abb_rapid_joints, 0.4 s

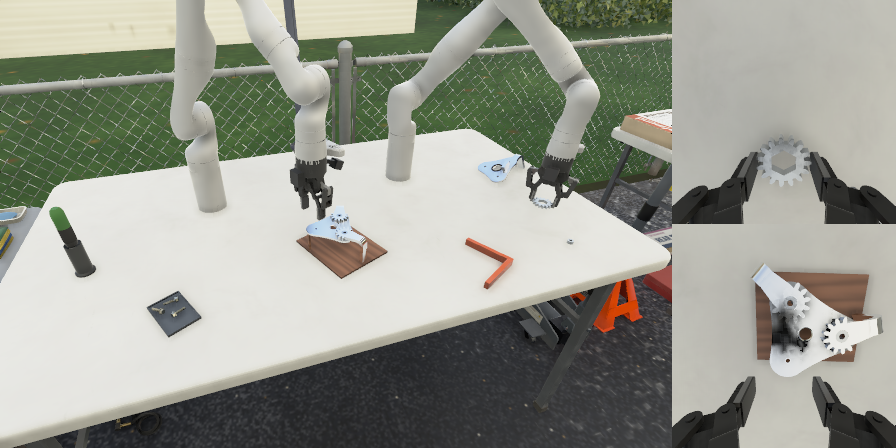R joints 32 27 -10 108 7 46 66, 375 -71 135, 1 -1 -100, 92 40 0, 61. L joints -30 41 13 98 -13 44 106, 434 633 65, -1 0 -100, 83 56 -1, 55. Camera 1204 -267 679, -78 24 -58, 30 95 0
T_ROB_R: MoveAbsJ [32.3,26.8,-10.3,108.1,7.4,46.1,66.5], vmax, fine, tool0;
T_ROB_R: g_MoveTo 60.6;
T_ROB_L: MoveAbsJ [-30.4,40.7,13.4,97.5,-12.6,43.9,106.0], vmax, fine, tool0;
T_ROB_L: g_MoveTo 55.3;

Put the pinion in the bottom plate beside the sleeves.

T_ROB_R: MoveAbsJ [18.9,23.5,-8.3,112.7,5.3,44.2,74.9], vmax, fine, tool0;
T_ROB_R: g_MoveTo 60.7;
T_ROB_L: MoveAbsJ [-22.3,34.0,9.4,109.0,-8.4,39.0,113.3], vmax, fine, tool0;
T_ROB_L: g_MoveTo 40.2;
